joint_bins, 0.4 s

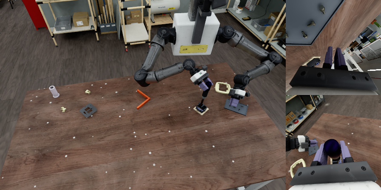R joints 64 29 -59 126 35 -69 -135, 513 -2 1011, 69 59 -42, 65 -76 0, 37. L joints 57 59 -72 124 37 -54 -14, 519 213 836, 66 -31 -68, 74 17 64, 10. Torso joints 218. Base. Camera 1284 -388 1824, -66 -1 -75, 1 100 -2

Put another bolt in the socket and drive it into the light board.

128 128 128 128 128 128 128 3 138 125 138 108 195 85 163 27 128 128 128 128
